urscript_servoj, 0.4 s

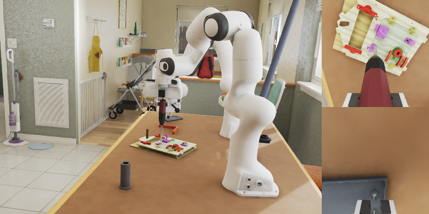R joints -33 26 6 138 12 15 2, 500 -581 31, 8 7 -99, 66 74 11, 12. L joints -30 8 72 129 -9 48 -42, 451 6 247, 0 -2 -100, -100 0 0, 34. Camera 208 1623 590, 15 -96 -22, -99 -16 4
servoj([-0.5776, 0.4576, 0.1069, 2.4028, 0.2135, 0.2575, 0.0436]) # right
rq_move(218) # right
servoj([-0.5179, 0.1318, 1.2629, 2.2548, -0.1507, 0.8405, -0.7319]) # left
rq_move(146) # left

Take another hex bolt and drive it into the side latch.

servoj([-0.5794, 0.4819, 0.1104, 2.3984, 0.2174, 0.2371, 0.0405]) # right
servoj([-0.5096, 0.1406, 1.2548, 2.2562, -0.1621, 0.8359, -0.7238]) # left
rq_move(255) # left
